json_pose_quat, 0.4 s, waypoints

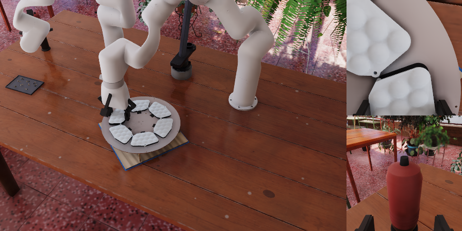R 155 -715 149, -75 -61 -26, -63 78 0, 62. L 433 -71 84, 1 0 -100, 13 -99 0, 66. Camera 1195 552 1015, -64 -32 -70, -44 90 0
{"right": {"position": [0.155, -0.715, 0.149], "rotation": [0.574, 0.265, -0.747, 0.203], "gripper": 0.062}, "left": {"position": [0.433, -0.071, 0.084], "rotation": [0.000, 0.998, 0.065, 0.005], "gripper": 0.066}}

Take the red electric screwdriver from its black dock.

{"right": {"position": [0.129, -0.735, 0.139], "rotation": [0.572, 0.267, -0.749, 0.202], "gripper": 0.022}, "left": {"position": [0.433, -0.072, 0.081], "rotation": [0.000, 0.998, 0.065, 0.003], "gripper": 0.061}}
